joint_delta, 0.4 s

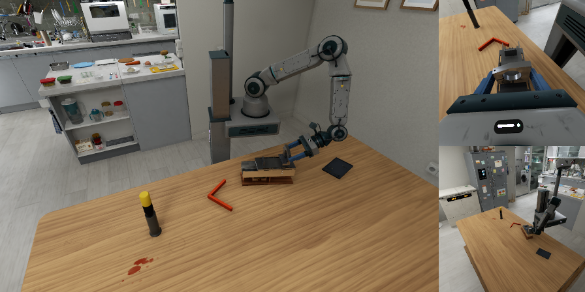R joints 34 52 -23 114 -29 64 152, 137 -347 153, -87 7 -49, 8 100 0, 75. Torso joints 571. Base. Camera -274 -1138 811, 9 80 -59, 99 -12 -2

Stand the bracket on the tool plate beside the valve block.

R499512499496501493507490 B500500500
